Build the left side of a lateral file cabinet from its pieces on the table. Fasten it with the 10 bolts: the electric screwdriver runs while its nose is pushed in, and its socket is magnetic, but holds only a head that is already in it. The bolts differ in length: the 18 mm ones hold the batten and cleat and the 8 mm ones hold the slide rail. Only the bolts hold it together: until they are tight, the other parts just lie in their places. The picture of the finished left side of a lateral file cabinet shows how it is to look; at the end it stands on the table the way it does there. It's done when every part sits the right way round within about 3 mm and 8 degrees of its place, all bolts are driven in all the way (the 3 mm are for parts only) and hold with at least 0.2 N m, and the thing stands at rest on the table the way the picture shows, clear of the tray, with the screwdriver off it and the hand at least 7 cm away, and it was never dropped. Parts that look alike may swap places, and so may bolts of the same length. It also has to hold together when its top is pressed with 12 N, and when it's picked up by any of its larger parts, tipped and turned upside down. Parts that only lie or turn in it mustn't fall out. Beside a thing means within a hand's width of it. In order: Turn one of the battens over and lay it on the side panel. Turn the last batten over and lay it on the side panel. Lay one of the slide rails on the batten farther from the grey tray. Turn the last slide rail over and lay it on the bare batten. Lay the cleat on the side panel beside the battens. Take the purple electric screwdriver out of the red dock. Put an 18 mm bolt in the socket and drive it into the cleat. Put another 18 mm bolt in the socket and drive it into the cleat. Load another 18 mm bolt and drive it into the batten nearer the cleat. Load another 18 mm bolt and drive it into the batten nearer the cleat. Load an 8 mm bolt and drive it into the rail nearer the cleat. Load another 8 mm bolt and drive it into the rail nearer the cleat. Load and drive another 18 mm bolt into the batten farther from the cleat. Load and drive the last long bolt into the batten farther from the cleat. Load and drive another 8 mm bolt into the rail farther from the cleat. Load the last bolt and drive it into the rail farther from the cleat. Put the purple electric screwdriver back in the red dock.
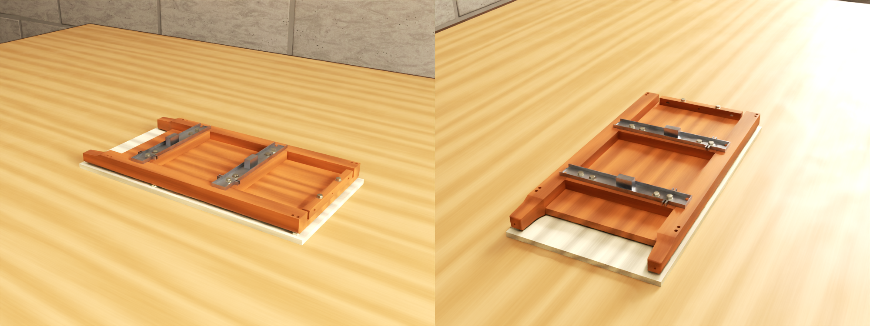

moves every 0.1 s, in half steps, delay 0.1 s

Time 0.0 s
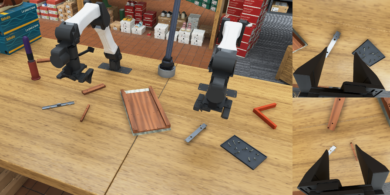C537 R430657487501600503594500465075 L570658437500600502594501466075

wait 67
R499502504500502500500
R503516520500518500500
R506532540499534503500
R511548562497550503500
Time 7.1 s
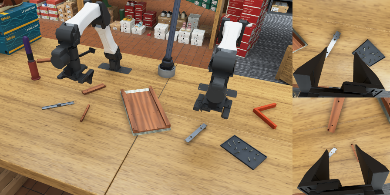C537 R431659489502600503591500458075 L570658437500600502594501466075

R517556570497558503500
R520552567496552501500
R521542558496542501500
R516530545496532501500
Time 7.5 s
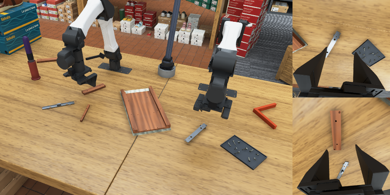C537 R434669502501600501571500429075 L570658437500600502594501466075

R510524533496524501500
R504514516
hold
R500500500500502500500
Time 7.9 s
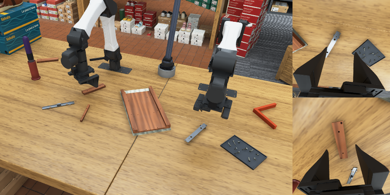C537 R436673508500600499561500421075 L570658437500600502594501466075

hold
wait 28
R492500494498502501486
R476502479496504501500
R461504467496504499478
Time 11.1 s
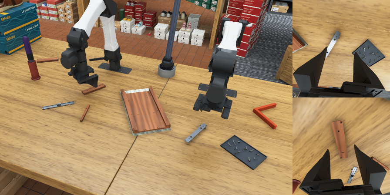C537 R435673507500600499560499420061 L570658437500600502594501466075

R452510462496502499500
R459516470496502499500
R474524482
R488530491
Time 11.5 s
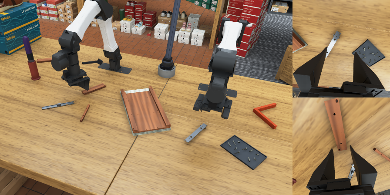C537 R427676501500600496558497419047 L570658437500600502594501466075

R495530498
R499526503
hold
R503508501
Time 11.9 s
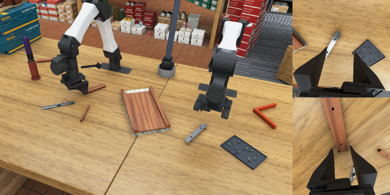C537 R426681501499600496558497419047 L570658437500600502594501466075

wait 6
R502506499
R506508498
R506506498
hold
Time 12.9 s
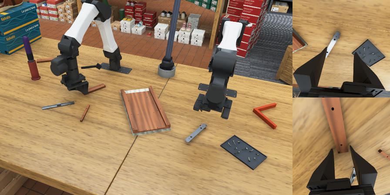C537 R426681500499600496558497419047 L570658437500600502594501466075

R504504499
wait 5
R504504499502500499460
R504504499502500499460
R502504499499500498466
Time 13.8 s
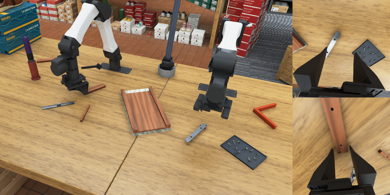C537 R427681500499600496558497419034 L570658437500600502594501466075

hold
hold
R504504501502500499500
hold
R500502500
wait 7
R502500499 L498500501
R500478500 L475506502501494508500
R499454498498500501500 L448510504502486516496
R512438481480486505500 L416514509503480527500
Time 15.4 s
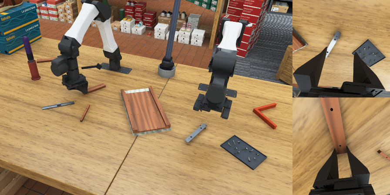C537 R427680501500600497558497419028 L568658437498600502594502467075

R525436463463472509500 L395516514505476532497
R541442455453460511500 L384512520511474536500
R548450457451456511500 L381502523515474537497
R550452463449454512500 L379494529520476538500
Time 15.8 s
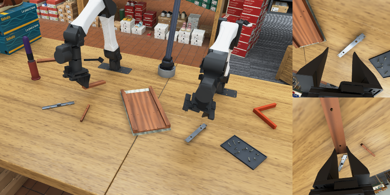C537 R431668494497597476571485432028 L549660439477597504596523483068

R551448465448454514500 L379490535524476536497
R552446467448454514500 L385486541527478535500
R555444470448454516500 L389482546532482535497
R560442477447454519500 L394476555538484535500
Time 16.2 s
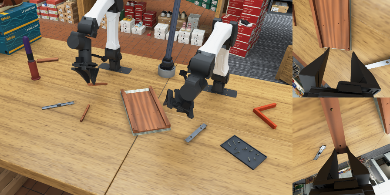C537 R441659487501583444590474465028 L525658446452587511588548504062

R563440482447454519500 L400468559542488534496
R565442485447454519500 L407460565547492530500
R568446488447454519500 L410452570550496527497
R571450496448454521500 L421448577556500525500
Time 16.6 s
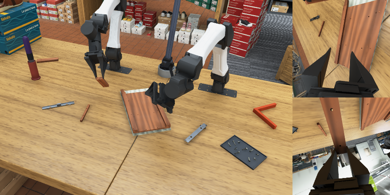C537 R453647483514559420598481503028 L505651457432568528573563527055

R572452504448454521500 L433448579559504521500
R572450512446454521500 L452452573554508515500
R573450519444454522500 L467458563546510511497
R569450526442458523500 L481468547536510506500
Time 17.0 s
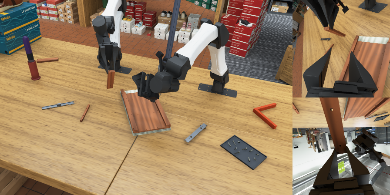C537 R467638483534532412593503537028 L492640472425542550565559548052

R565452534444460522500 L489482534527508503500
R558456537449466518500 L494490519
R549464536456472514500 L497498510
R536472530465478510500
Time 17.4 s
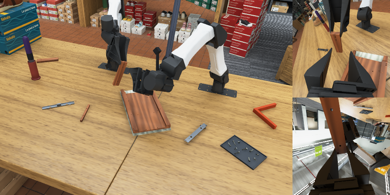C537 R480629489555507417578532554028 L489635479426529561566551555049

R525480523476484509500
R515486514485492505500
hold
R503494503496498499500
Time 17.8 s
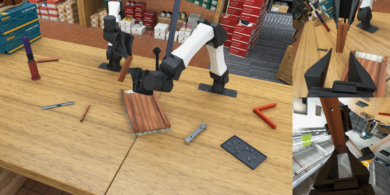C537 R485625493563497423570546555028 L489635480426529561566551556049

hold
hold
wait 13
L488498515503502497500
L474502528504500494500
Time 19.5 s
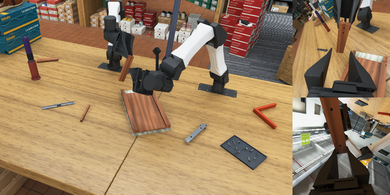C537 R486625494564496423569546555028 L489635480426529561566551556049

L467504533504500492500
L470508530504500492500
L476508523502498495500
L479512518501498497500
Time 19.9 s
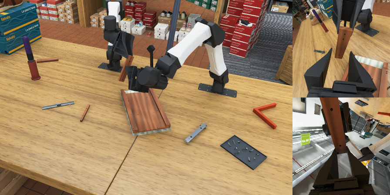C537 R486625494564496423570546555028 L483636485428531562568546557049

L488512513
hold
L497504503
L498504501
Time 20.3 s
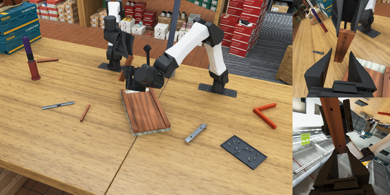C537 R486625494564496423569546555028 L481637488428531562568545557049

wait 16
L498504501499500498460
L498504501499500498460
L498502501500500500462
R500494500
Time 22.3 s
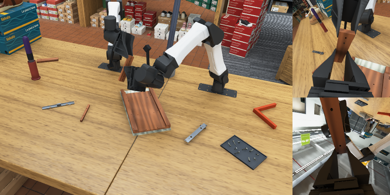C537 R486625494564496423569546556028 L481637488428531562569545557027

hold
L498504501
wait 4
R500494500496500501514
R500494500496500501513
hold
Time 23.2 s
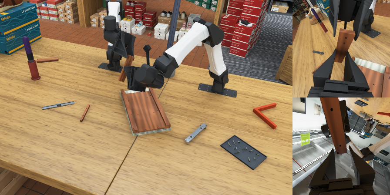C537 R486625494564496423569546556042 L481637488428531562568545557027

hold
R494496506498500501504
R483498519
R473502531500500500505
R467508537
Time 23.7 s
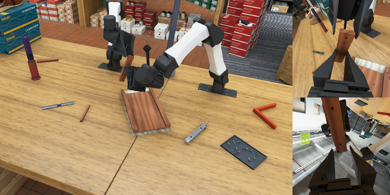C537 R484624495564496423569547555045 L481637488428531562568545557027

R474510533504500501500
R486508520
hold
R499502503
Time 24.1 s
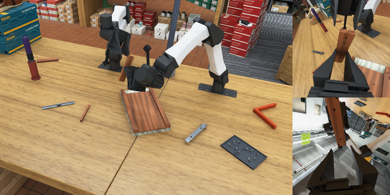C537 R479625501564497423569546556049 L481637488428531562568545557027

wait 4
R498502501502502499500 L499506498497500499500
R485508488513510495500 L500514494485498501500
R467514474526520491500 L500524487470498504500
R454516466538528487500 L502536476451498507500
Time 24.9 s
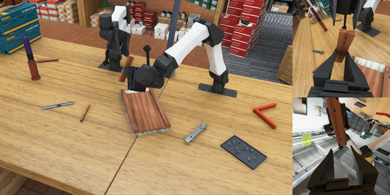C537 R478627500562500421571543555049 L481638487427534560568547556027

R439524460547536483500 L507542466438500505500
R432534463553542483500 L512544464431504503500
R429538468555544482500 L518540468429510502500
R428540477554544485500 L519538483428518500500
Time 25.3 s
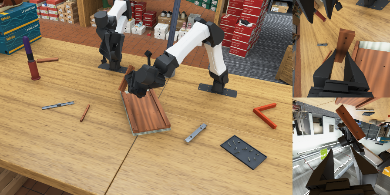C537 R467631493543519412586519547049 L482648482427552544567566534027

R428544483554544485500 L522536490428526496500
R430544493555542487500 L523532498432532493500
R430544502555544487500 L524530502431536491500
R431542510554542489500 L524526502435540489500
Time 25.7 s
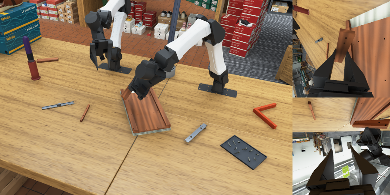C537 R453640490521549415598496522049 L487657480434571526571570488027

R432544518552542492500 L525522504436544487500
R434542524553542494500 L525516510440548486500
R438540529553542494500 L521508518441552485500
R442534534554540496500 L517500524443556484500
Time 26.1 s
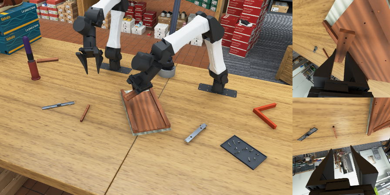C537 R440648493503575434599488490049 L492664481447584509565547441027

R446528539552536496500 L516494526448556485500
R452522538546532498500 L513492523455552486500
R460516536540526498500 L508492516464542488500
R471512527530520500500 L503504509476528492500
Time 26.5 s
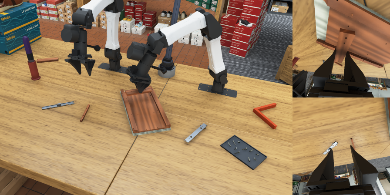C537 R429654500492593465592494462049 L496665486458591496539514409027

R479508518521514499500 L501516504486514497500
L501526502493506498500
R494502502 L503526501
L502518499
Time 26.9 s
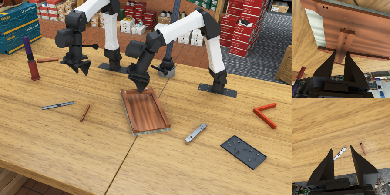C537 R425656504490598480588500453049 L496668487461592491528502404027

R498500501503502501500
hold
hold
L500506500
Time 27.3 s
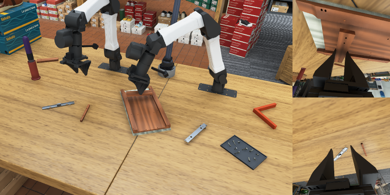C537 R425656504490598481588500453049 L496670487461592491528502404027

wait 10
L500510500500500500500
L503516501
L501520504502498499500
L500520500
L497516503
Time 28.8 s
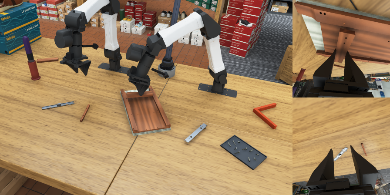C537 R425656504490598481588500453049 L497672487461592491528502404027

L501514502
L508512499501498497500
L515512505502498495500
L515510507504500492500
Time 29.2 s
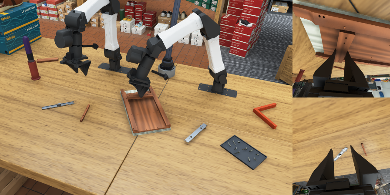C537 R425656504490598481588500453049 L497674487462592491529502404027

L518512508505500485500
L517514507507500483500
L518516504507498483500
L511516507504500488500
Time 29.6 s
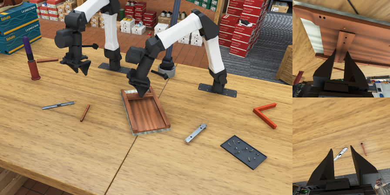C537 R425656504490598481588500453049 L498674487465593492529503404027

L503516503502500495500
L503516501
L501516504501500497500
L503516501
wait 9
L501514504502498499500
L501512504
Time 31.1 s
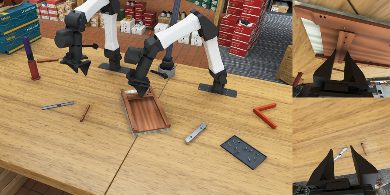C537 R425656504490598481588500453049 L497674488466594492529503404027

L510516505503498497500
L520522508505500490500
L524522513505500485500
L527520511508500480500
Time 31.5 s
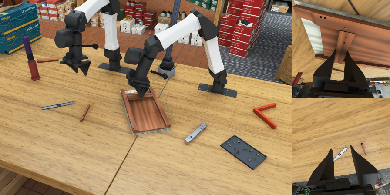C537 R425656504490598481588500453049 L497675488466594492530503405027

L529522511509500478500
L528522513509500478500
L519516506505498485500
L506514506502500493500
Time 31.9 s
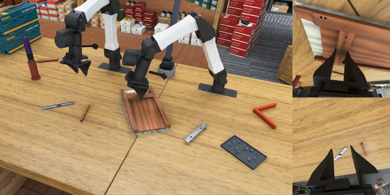C537 R425656504490598481588500453049 L497676488471595494530503405027

L505512502502500495500
L508512504503500497500
hold
hold
L506514504
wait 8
L506512504502500495515
L506512504502500495511
hold
hold
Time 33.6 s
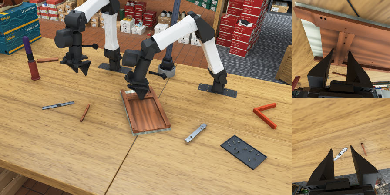C537 R425656504490598481588500453049 L498677488472596494530503405040

L503508503
hold
L503508503501500497500
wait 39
R497498503500502500500 L503502501501500497505
R490488520497506503500 L503482501
R485474541492510507500 L503458497500500500500
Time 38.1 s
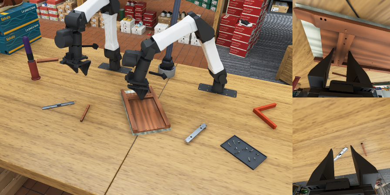C537 R425656504490598481588500453049 L498677488472596494531503405043

R479458567487516511500 L513440476498494501500
R471454580487522511500 L529436456498486501500
R449462578493528509500 L544446433499478503500
R426476567499532504500 L556460420498474501503
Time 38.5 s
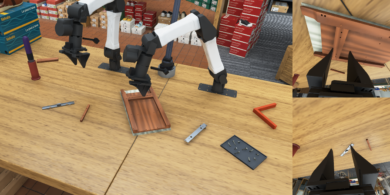C537 R420649515481595475582501443049 L501668484473596493535503406043

R413484559504534501500 L568474418500472500500
R407484555506532500500 L576482426499472498495
R408488556506530498500 L584486432501470497500
R408494565505530496500 L587486435501470497500
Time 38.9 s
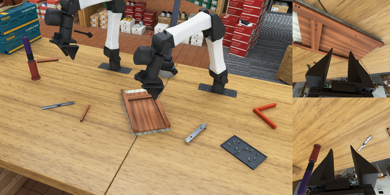C537 R404645527474595481568504426049 L513662468475596487552502414041

R414498573507530495500 L595488438501470497500
R420500580507528495500 L597488444501470497500
R429502587504528494500 L600488452501470497500
R434504594504528494500 L600488458501468497500
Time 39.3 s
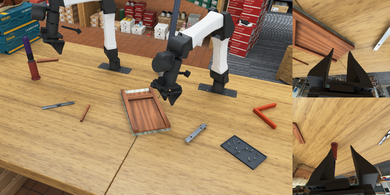C537 R386644541473596490551506414049 L531660455480596483569502427041

R439508596504526492500 L605488467501468497500
R443512590503524490506 L607488472501468497500
R444524588502522489500 L612488481501466497500
R445538579502520487507 L612490487503466497500
